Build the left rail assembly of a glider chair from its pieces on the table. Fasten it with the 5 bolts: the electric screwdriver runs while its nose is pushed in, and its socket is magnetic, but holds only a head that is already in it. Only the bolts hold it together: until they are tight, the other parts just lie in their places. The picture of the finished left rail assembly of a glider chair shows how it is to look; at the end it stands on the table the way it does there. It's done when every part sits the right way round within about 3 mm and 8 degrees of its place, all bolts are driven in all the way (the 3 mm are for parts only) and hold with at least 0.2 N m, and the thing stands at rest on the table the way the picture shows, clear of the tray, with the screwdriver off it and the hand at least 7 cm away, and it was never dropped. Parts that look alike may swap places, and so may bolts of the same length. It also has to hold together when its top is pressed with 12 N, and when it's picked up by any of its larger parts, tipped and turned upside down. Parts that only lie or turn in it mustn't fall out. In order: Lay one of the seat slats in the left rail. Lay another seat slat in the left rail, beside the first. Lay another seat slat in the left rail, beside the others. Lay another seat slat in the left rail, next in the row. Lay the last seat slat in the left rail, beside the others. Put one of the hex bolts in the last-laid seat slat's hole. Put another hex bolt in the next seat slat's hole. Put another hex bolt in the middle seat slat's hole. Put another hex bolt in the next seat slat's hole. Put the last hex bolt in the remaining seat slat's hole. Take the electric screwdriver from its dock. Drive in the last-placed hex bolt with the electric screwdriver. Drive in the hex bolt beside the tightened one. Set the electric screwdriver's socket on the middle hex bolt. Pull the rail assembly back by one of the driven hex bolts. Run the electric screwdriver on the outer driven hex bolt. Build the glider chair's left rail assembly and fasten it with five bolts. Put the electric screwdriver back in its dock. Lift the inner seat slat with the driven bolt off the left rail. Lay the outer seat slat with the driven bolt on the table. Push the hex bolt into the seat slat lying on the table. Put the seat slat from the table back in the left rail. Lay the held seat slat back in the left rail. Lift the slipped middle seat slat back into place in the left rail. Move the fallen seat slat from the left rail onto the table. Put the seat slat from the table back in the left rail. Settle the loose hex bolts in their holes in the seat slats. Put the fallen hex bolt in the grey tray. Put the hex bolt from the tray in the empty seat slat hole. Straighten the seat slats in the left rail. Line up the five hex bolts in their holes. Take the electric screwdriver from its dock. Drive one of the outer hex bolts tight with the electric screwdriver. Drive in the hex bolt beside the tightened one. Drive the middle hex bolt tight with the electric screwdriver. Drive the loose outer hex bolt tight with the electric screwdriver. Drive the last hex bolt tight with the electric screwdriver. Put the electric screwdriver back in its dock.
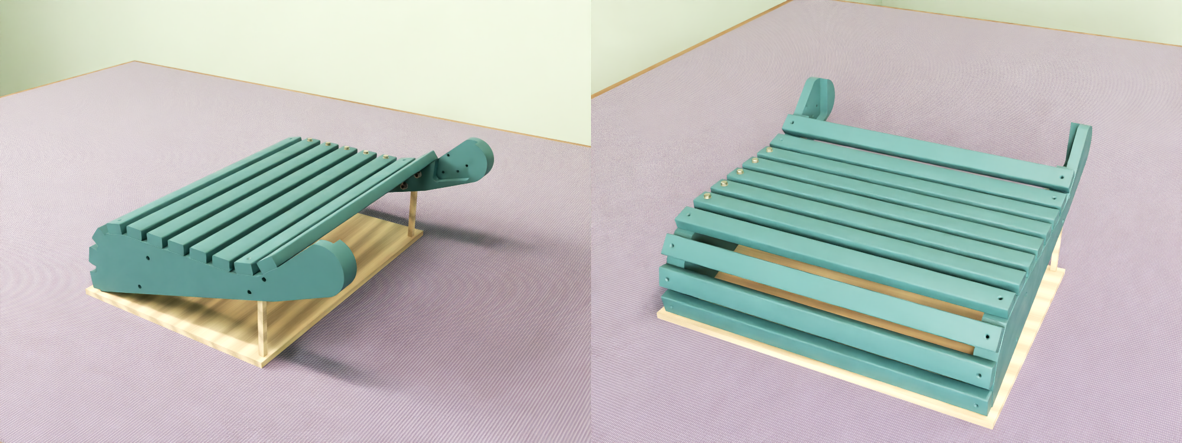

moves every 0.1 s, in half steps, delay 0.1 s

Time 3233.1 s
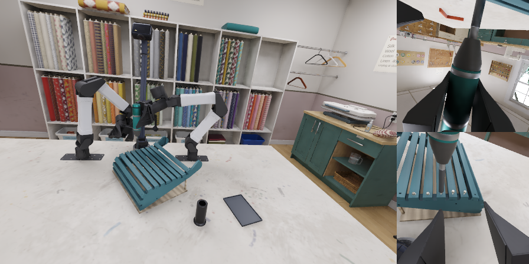C522 R413602467538543418424463446062 L425579455436525427575498434037

hold
hold
hold
hold
hold
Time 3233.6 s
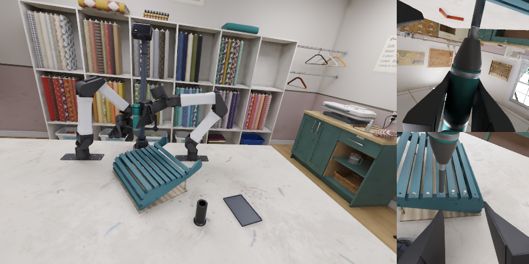C522 R413602467538543418424463446062 L425579455436525427575498434037

hold
hold
hold
hold
hold
